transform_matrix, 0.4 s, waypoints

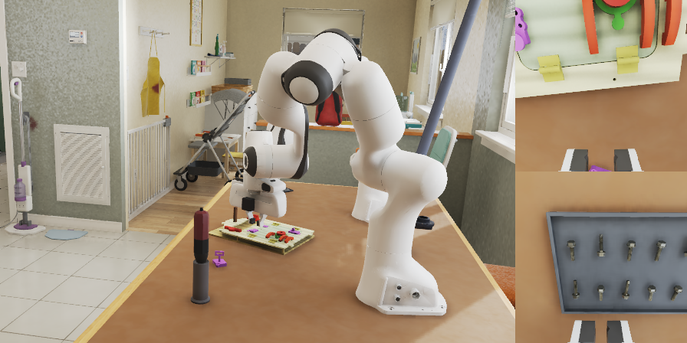R 478 -591 46, 0 0 -100, -68 -74 0, 9. L 439 127 98, 0 0 -100, -87 50 0, 19. Camera 208 1623 590, 15 -96 -22, -99 -16 4
right matrix: 0.738 -0.675 -0.002 0.478 -0.675 -0.738 0.002 -0.591 -0.003 0.000 -1.000 0.046; gripper: 0.009
left matrix: -0.498 -0.867 -0.005 0.439 -0.867 0.498 0.000 0.127 0.002 0.004 -1.000 0.098; gripper: 0.019

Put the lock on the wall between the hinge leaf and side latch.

left matrix: -0.013 -1.000 -0.006 0.458 -1.000 0.013 0.001 0.157 -0.001 0.006 -1.000 0.103
